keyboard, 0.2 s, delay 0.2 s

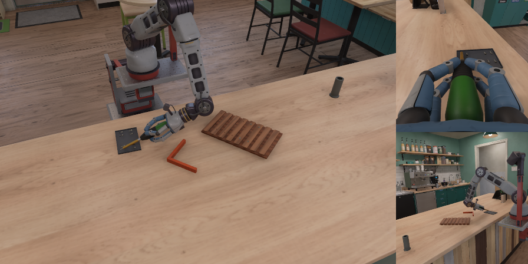R -199 859 973, -88 44 -19, -22 -1 98, 7, tips 20 -10 145, 18 13 146, -18 12 145, -18 -11 145. Base. Camera 928, 0 66 75, 100 0 0

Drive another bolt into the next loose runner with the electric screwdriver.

> d1 r1 x7
